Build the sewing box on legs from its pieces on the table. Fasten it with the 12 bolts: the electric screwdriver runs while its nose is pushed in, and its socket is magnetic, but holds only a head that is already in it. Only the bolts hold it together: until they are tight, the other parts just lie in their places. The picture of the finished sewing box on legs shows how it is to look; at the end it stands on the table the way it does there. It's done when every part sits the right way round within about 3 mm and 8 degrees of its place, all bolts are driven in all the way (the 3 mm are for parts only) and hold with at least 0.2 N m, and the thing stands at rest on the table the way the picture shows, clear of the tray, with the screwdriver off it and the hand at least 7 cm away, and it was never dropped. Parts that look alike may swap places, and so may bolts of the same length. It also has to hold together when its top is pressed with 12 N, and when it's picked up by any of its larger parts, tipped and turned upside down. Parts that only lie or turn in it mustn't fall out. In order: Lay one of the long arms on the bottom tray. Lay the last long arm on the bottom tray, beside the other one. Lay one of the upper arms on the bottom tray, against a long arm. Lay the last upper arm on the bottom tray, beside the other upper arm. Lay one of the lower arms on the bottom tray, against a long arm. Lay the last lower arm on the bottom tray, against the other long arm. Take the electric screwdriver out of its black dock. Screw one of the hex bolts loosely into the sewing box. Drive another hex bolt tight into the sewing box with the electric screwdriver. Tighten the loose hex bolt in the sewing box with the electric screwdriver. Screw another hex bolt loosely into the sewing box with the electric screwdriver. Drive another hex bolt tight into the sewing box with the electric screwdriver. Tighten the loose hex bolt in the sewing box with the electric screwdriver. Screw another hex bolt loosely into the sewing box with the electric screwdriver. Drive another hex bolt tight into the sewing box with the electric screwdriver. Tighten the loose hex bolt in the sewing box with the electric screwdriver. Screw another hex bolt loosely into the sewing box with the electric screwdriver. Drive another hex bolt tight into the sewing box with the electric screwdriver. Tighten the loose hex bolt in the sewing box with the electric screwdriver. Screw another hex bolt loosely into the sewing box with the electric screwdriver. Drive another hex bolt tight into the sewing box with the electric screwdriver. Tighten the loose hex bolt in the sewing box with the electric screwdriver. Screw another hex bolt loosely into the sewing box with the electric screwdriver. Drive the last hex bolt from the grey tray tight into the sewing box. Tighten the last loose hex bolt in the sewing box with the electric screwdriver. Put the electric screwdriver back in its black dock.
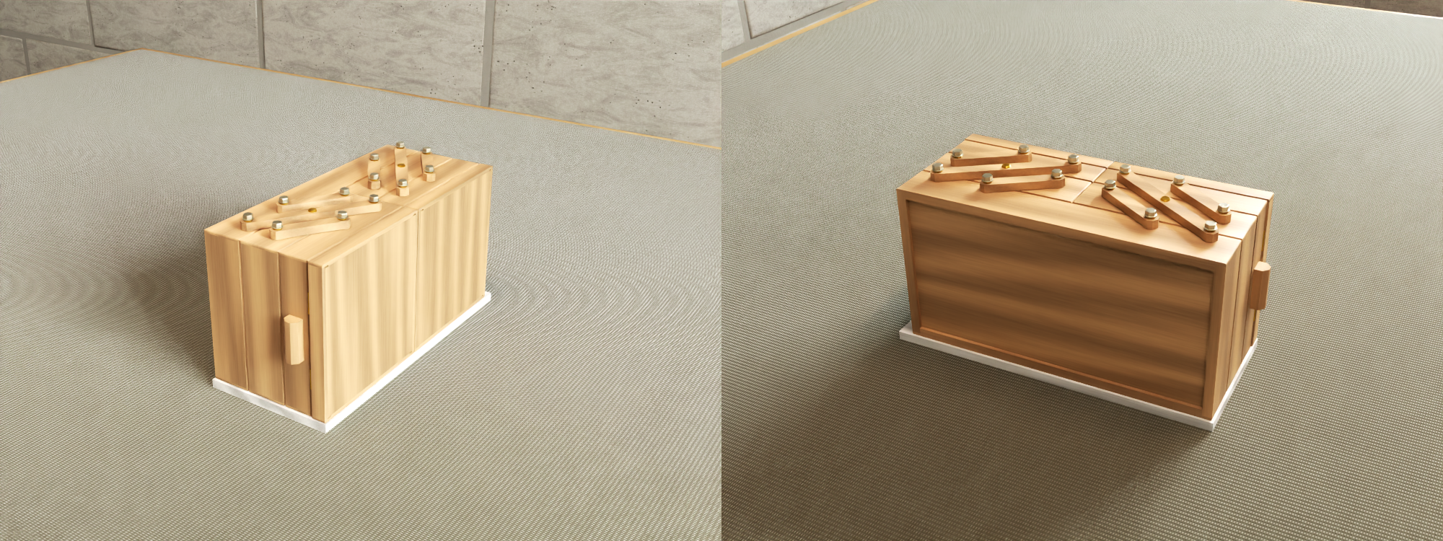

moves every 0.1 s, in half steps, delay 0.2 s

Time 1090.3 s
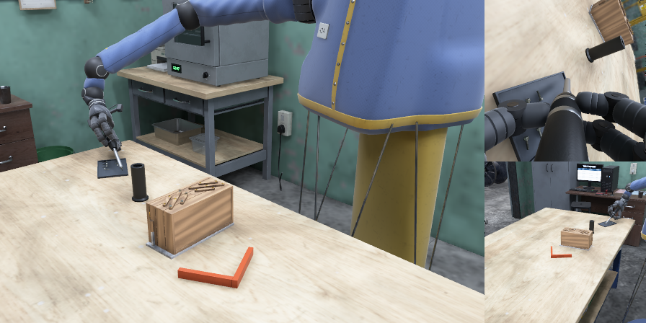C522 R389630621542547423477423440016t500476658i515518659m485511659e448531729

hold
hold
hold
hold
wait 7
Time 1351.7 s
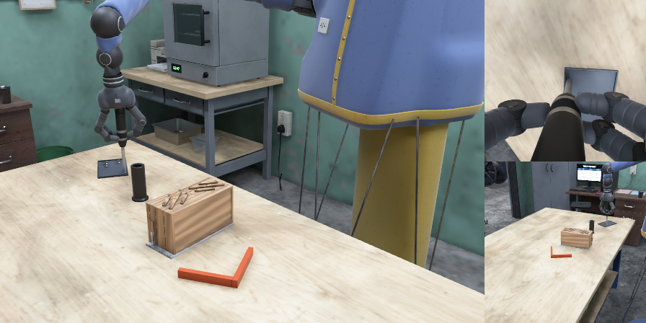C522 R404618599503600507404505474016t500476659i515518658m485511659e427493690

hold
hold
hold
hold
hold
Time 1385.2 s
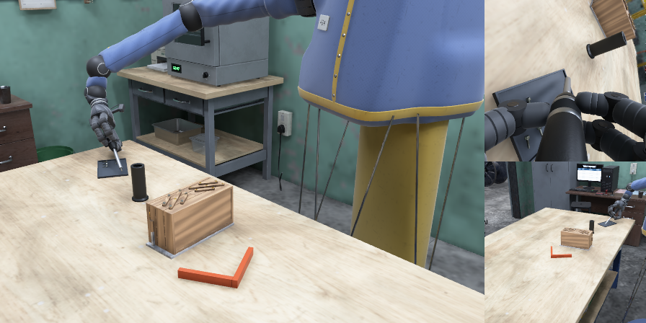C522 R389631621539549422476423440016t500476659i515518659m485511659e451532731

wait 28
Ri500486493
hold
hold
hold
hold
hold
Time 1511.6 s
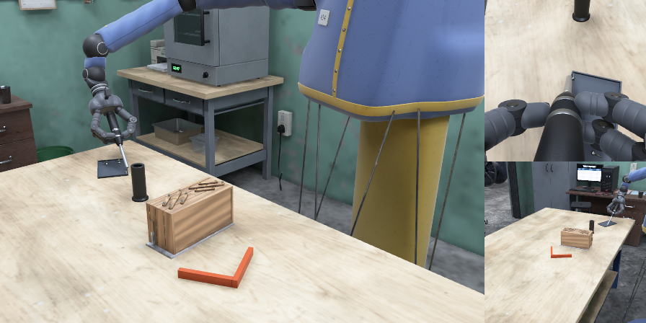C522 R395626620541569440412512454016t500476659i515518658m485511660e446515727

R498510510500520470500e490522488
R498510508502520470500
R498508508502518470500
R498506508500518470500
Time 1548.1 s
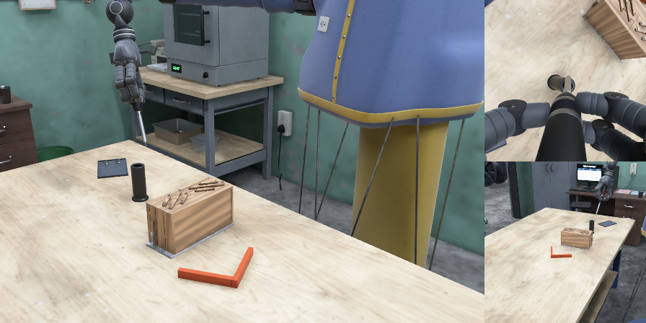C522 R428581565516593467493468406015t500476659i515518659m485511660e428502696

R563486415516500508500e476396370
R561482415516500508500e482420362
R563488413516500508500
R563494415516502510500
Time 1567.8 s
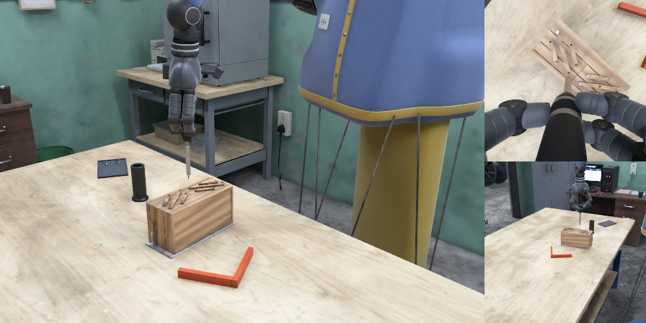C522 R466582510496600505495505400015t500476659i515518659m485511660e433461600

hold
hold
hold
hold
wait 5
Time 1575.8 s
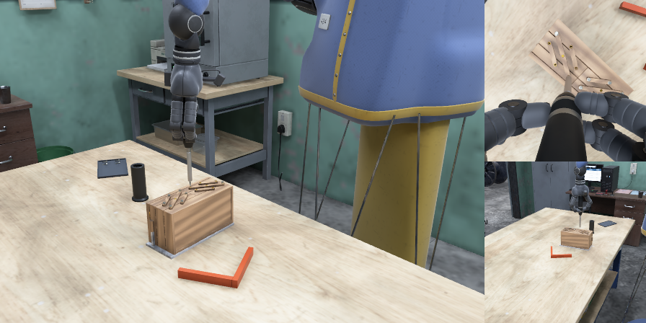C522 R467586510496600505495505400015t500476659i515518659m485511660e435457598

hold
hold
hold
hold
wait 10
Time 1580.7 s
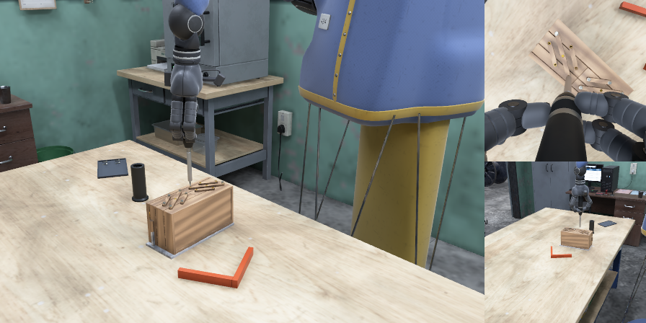C522 R467586510496600505495505400015t500476659i515518659m485511660e435457598

R502504500
hold
hold
hold
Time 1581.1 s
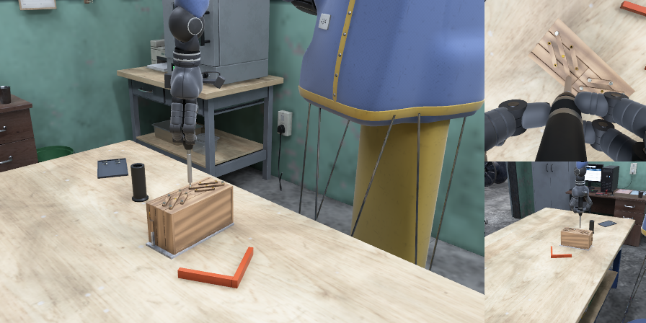C522 R467588510496600505495505400015t500476659i515518659m485511660e435458598

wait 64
R504498498
R502500498
R502504500
R502506500
hold
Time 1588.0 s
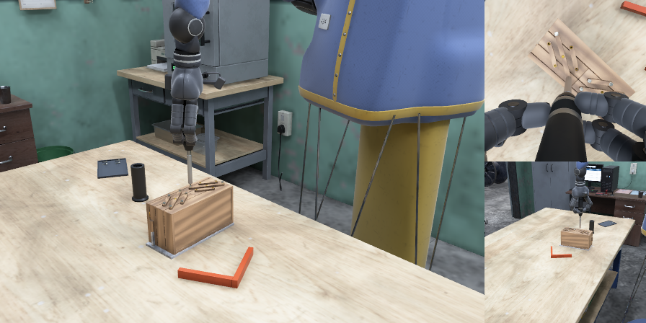C522 R467588510496600505495505400015t500476659i515518659m485511660e435459598

Rm500496498
hold
hold
hold
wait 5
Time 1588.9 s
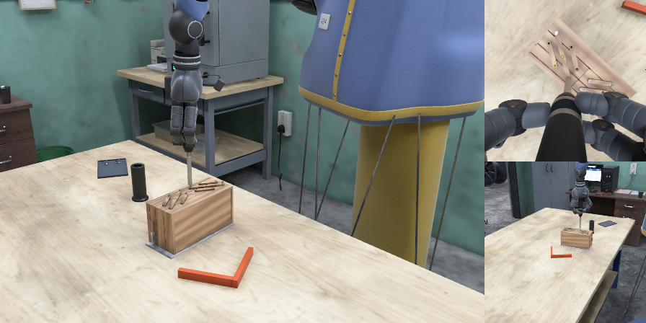C522 R467589510496600505495505400015t500476659i515518658m485511660e435459597

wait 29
Rt500512494
hold
hold
hold
hold
hold
hold
hold
hold
hold
hold
hold
hold
hold
hold
hold
hold
R504500500
R504502500
R502504498
R502506498
hold
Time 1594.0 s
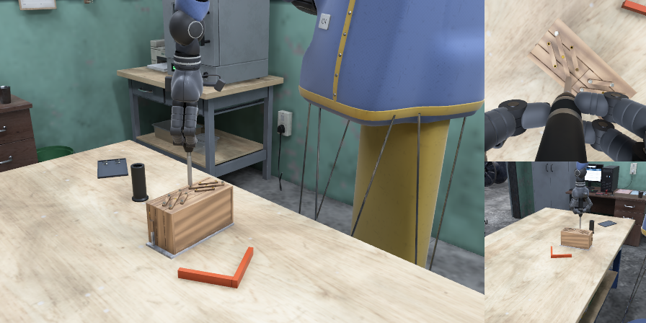C522 R467590510496600505495505400015t500476659i515518658m485511660e434460597

R502504500
hold
hold
R504504500
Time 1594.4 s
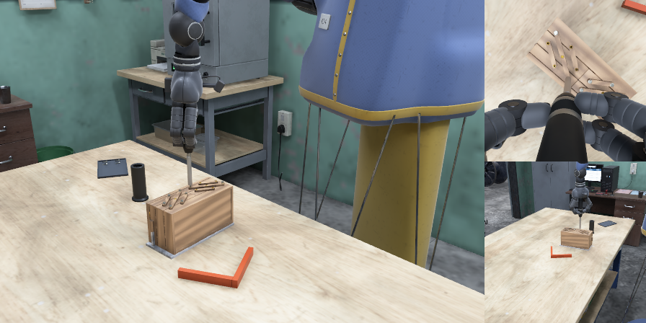C522 R467590510496600505495505400015t500476659i515518658m485511659e434460597

hold
hold
hold
hold
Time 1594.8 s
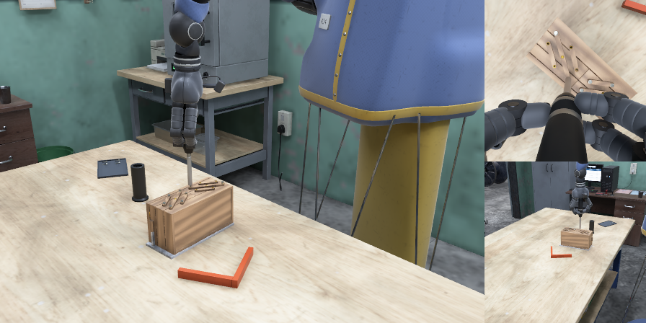C522 R467590510496600505495505400015t500476659i515518658m485511659e434460597

R502504500
hold
hold
hold
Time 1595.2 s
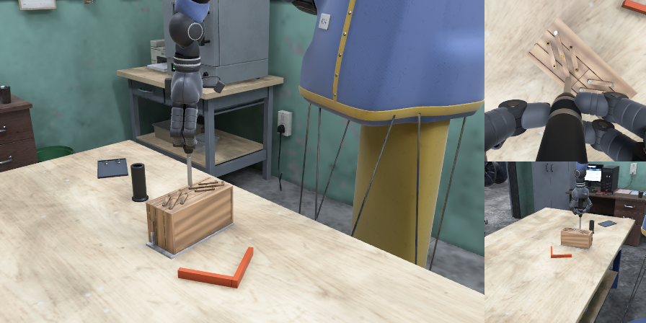C522 R467590510496600505495505400015t500476659i515518658m485511659e434460597

hold
hold
hold
R504504500
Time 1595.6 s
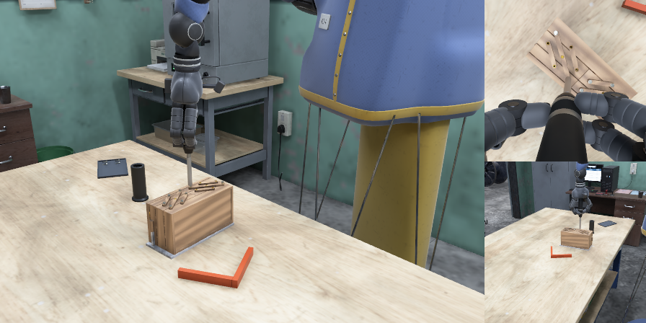C522 R467590510496600505495505400015t500476659i515518658m485511659e434460597

hold
R502504500
hold
hold
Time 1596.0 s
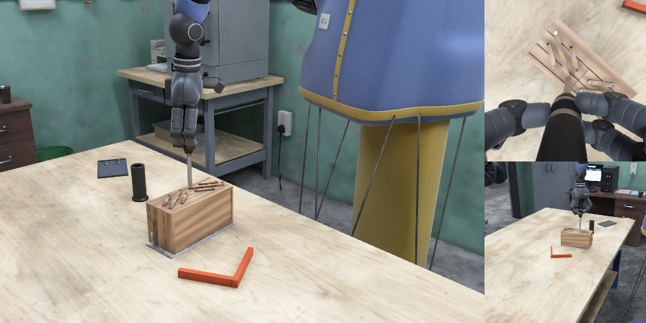C522 R467591510496600505495505400015t500476659i515518658m485511659e434460597

hold
R502504500
hold
R504504500
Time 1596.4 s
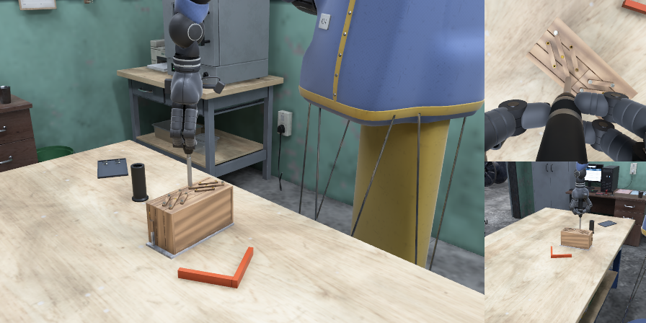C522 R467591510496600505495505400015t500476659i515518658m485511659e434461597

R504504500
hold
R502506500
hold
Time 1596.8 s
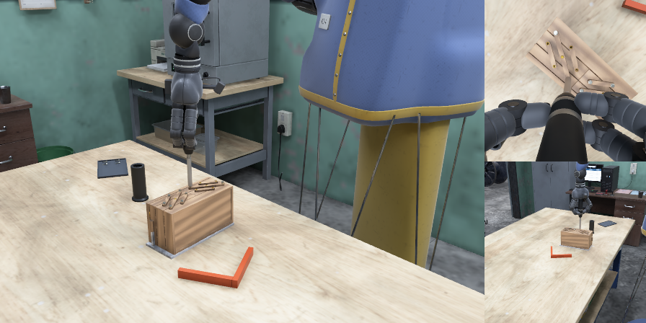C522 R467591510496600505495505400015t500476659i515518658m485511659e434461597

hold
hold
R504504500
hold
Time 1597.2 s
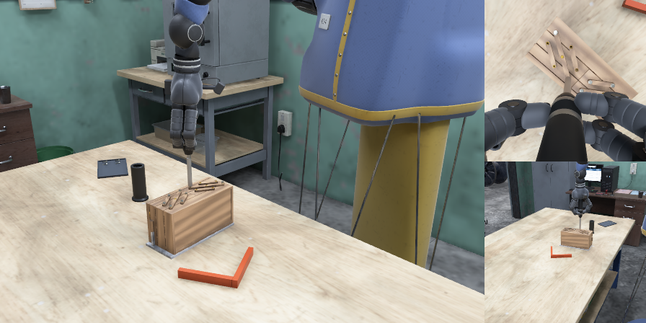C522 R467591510496600505495505400015t500476659i515518658m485511659e434461597

hold
hold
hold
hold
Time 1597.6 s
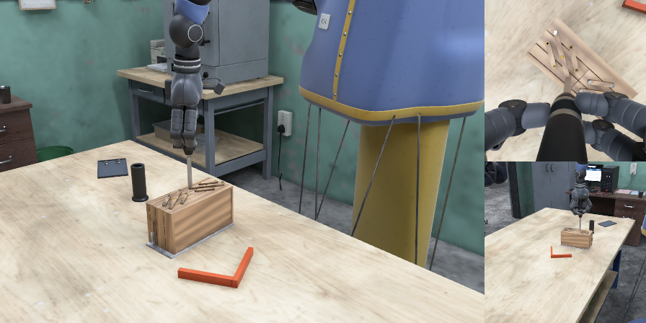C522 R467591510496600505495505400015t500476659i515518658m485511659e434461597

hold
R502506500
hold
hold
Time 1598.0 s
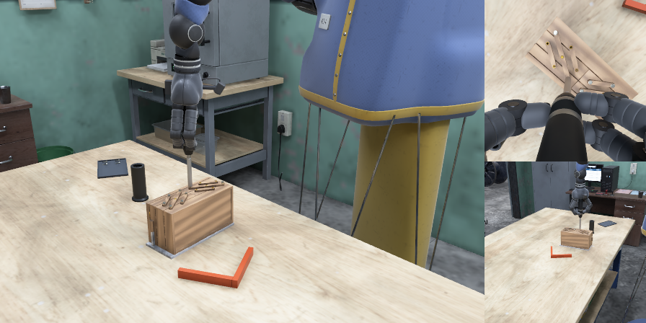C522 R467591510496600505495505400015t500476659i515518658m485511659e434461597

hold
hold
hold
hold
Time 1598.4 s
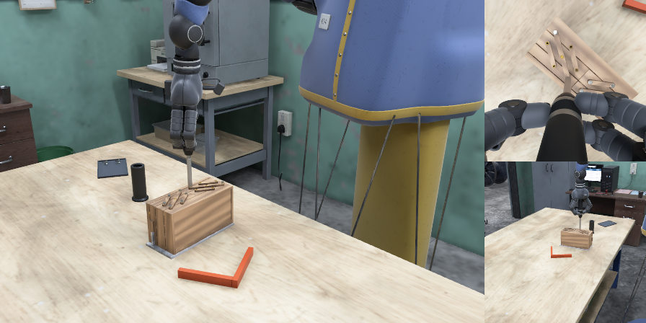C522 R467591510496600505495505400015t500476659i515518658m485511659e434461597

R504506500
hold
hold
Ri500488493
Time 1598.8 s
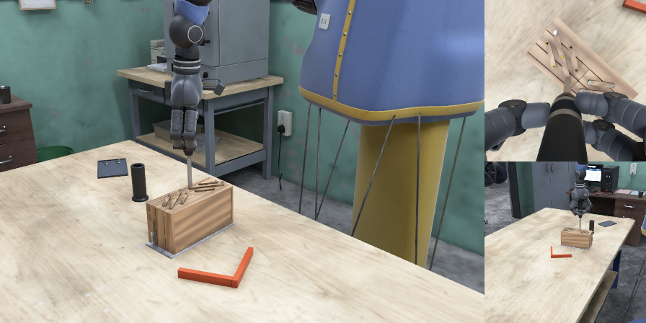C522 R467592510496600505496505400015t500476659i515515658m485513659e434461597

R502504500502502500500
hold
hold
hold
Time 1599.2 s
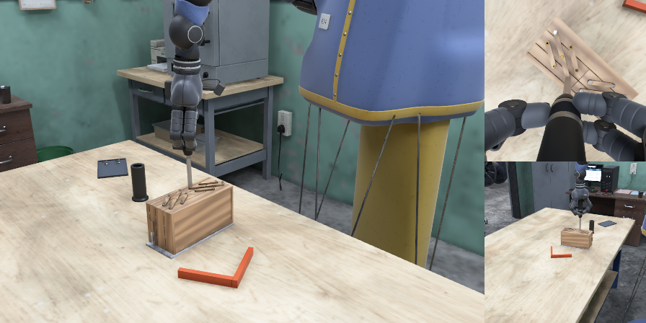C522 R467592510496600505495505400015t500476659i515516658m485512659e434461597

hold
hold
hold
hold
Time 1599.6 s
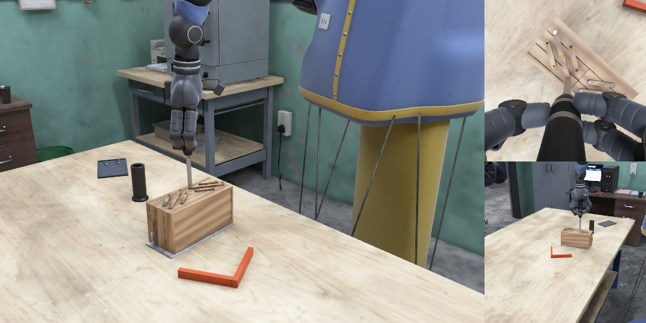C522 R467592510496600505495505400015t500476659i515516658m485512659e434461597

hold
Ri500488493m500495499
hold
hold
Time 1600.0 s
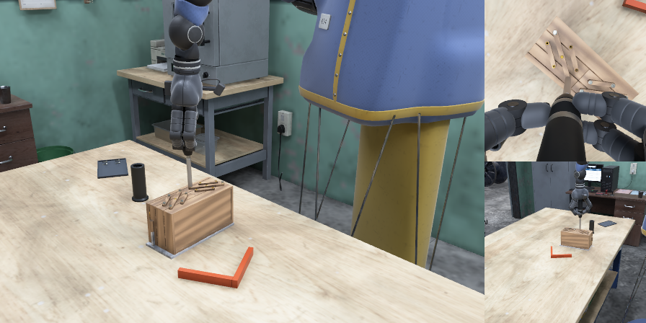C522 R467592510496600505495505400015t500476659i515516658m485512659e434461597

hold
hold
hold
hold
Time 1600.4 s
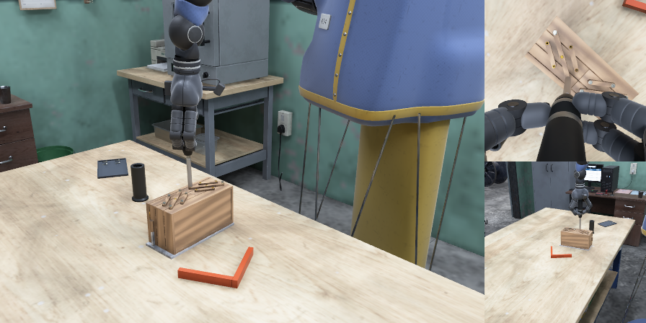C522 R467592510496600505495505400015t500476659i515516658m485512659e434461597

hold
hold
hold
hold
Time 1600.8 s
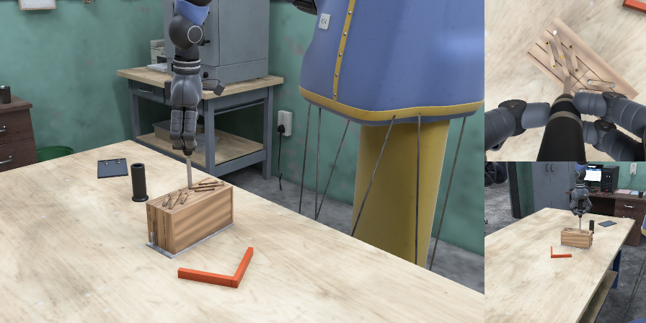C522 R467592510496600505495505400015t500476659i515516658m485512659e434461597

hold
hold
hold
hold
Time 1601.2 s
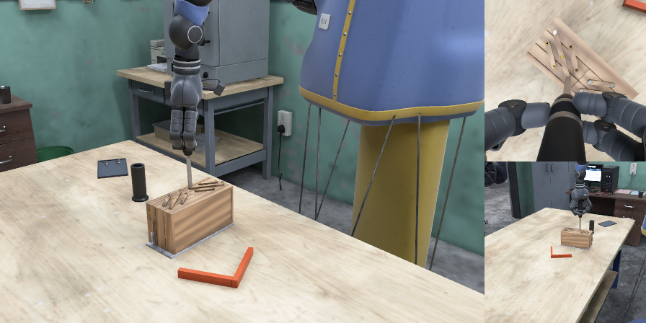C522 R467592510496600505495505400015t500476659i515516658m485512659e434461597

hold
hold
hold
hold
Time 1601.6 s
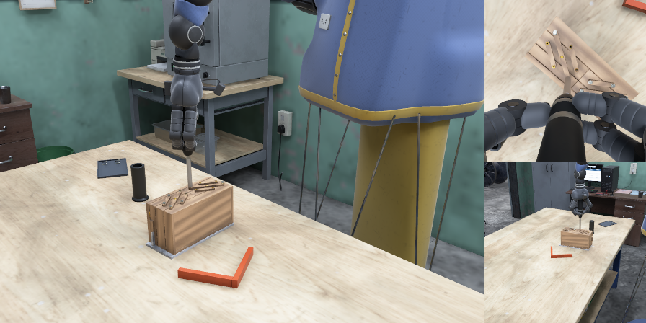C522 R467592510496600505495505400015t500476659i515516658m485512659e434461597

hold
hold
hold
hold
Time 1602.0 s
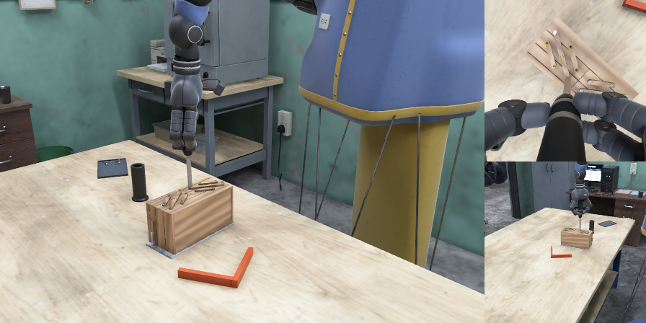C522 R467592510496600505495505400015t500476659i515516658m485512659e434461597

Ri500488494
hold
Rt500513494
hold
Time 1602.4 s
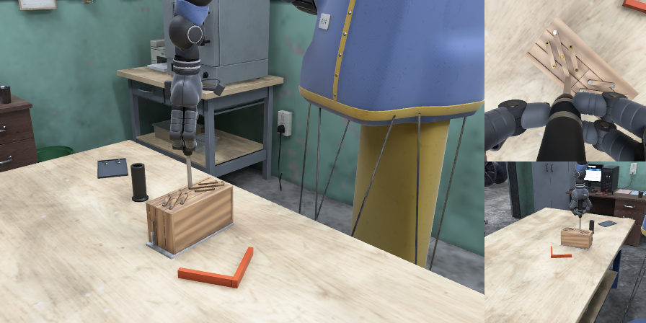C522 R467592510496600505495505400015t500476659i515516658m485512659e434461597

hold
hold
hold
hold
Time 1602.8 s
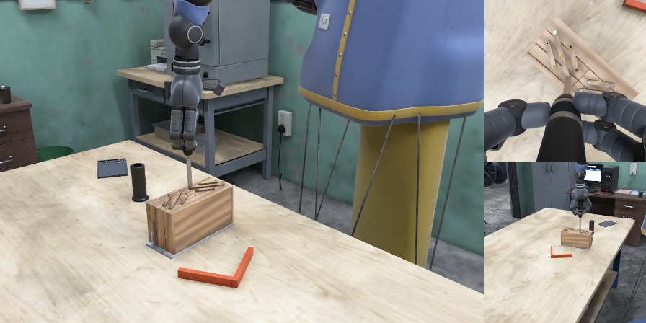C522 R467592510496600505495505400015t500476659i515516658m485512659e434461597

hold
hold
hold
Rm500495500
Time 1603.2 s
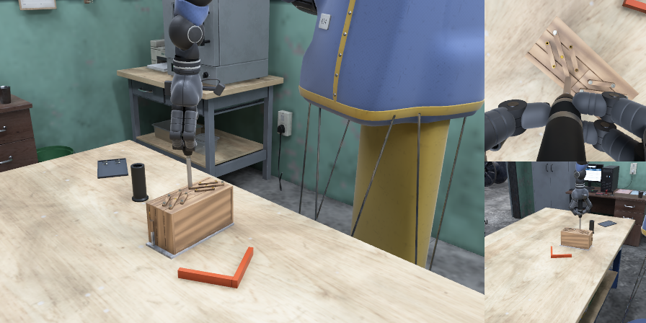C522 R467592510496600505495505400015t500476659i515516658m485512659e434461597

hold
hold
Rt500513493
hold
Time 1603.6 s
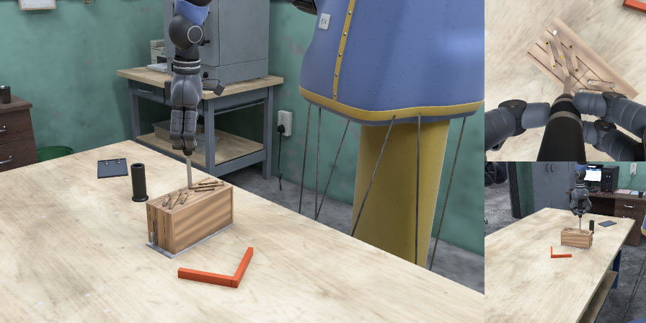C522 R467592510496600505495505400015t500476659i515516658m485512659e434461597

hold
hold
hold
hold
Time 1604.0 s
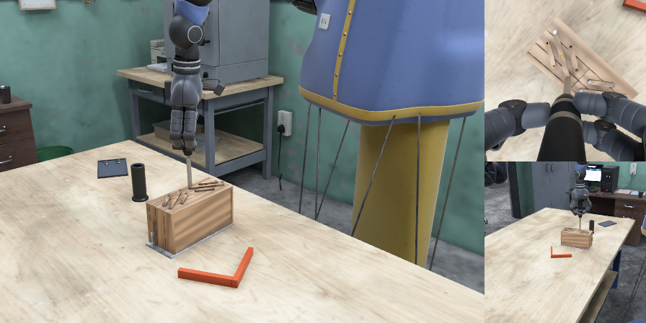C522 R467592510496600505495505400015t500476659i515516658m485512659e434461597

hold
hold
hold
hold
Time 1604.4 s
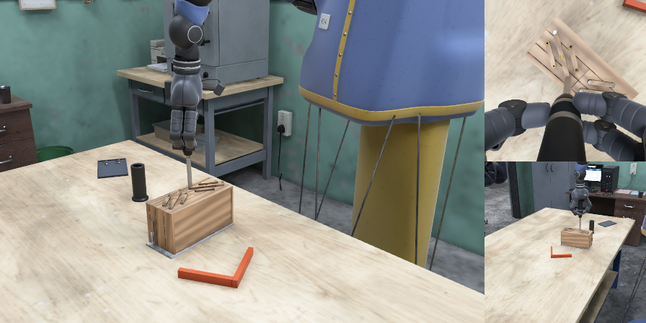C522 R467592510496600505495505400015t500476659i515516658m485512659e434461597

hold
hold
hold
hold
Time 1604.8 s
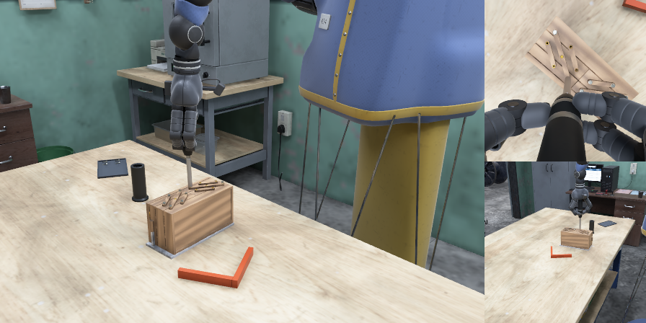C522 R467592510496600505495505400015t500476659i515516658m485512659e434461597

hold
hold
Ri500489494
hold
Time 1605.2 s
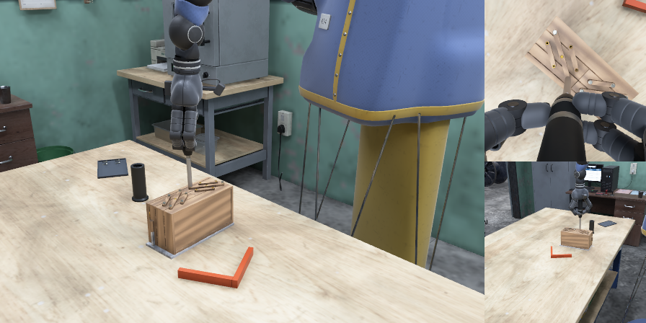C522 R467592510496600505495505400015t500476659i515516658m485512659e434461597

hold
hold
hold
hold
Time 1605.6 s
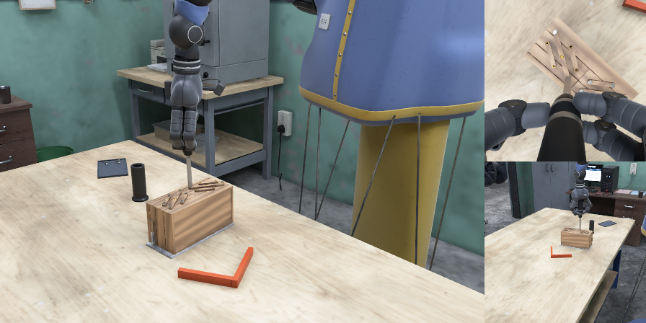C522 R467592510496600505495505400015t500476659i515516658m485512659e434461597

hold
R504500500
R498500502500500494500e494504510
R490502502500500486500
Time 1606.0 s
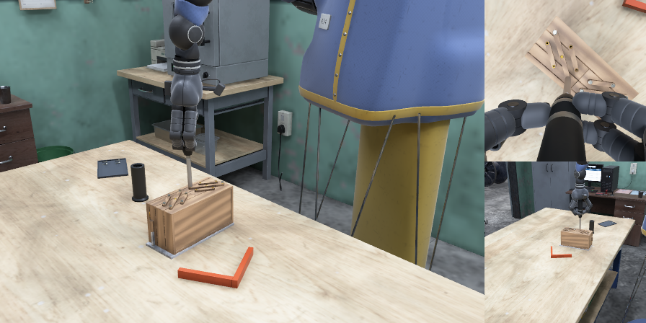C522 R467591510496600505495505400015t500476659i515516658m485512659e434461597

R480504504498500478500
R470506506496500470500
R466508506496500466500
R468508504498502468500
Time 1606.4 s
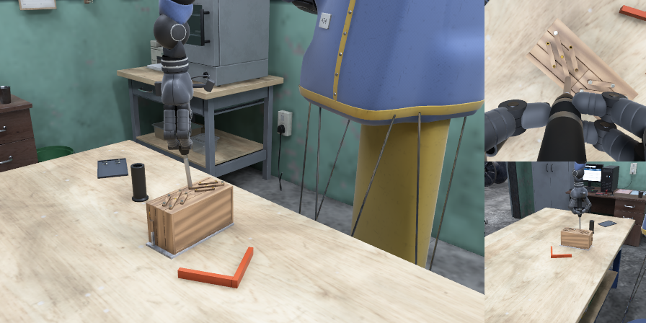C522 R463591510511599504496504400015t500476659i515516658m485513659e430465605

R476508502498502472500
R484504500500500480500
R492498500500500488500
R496486500
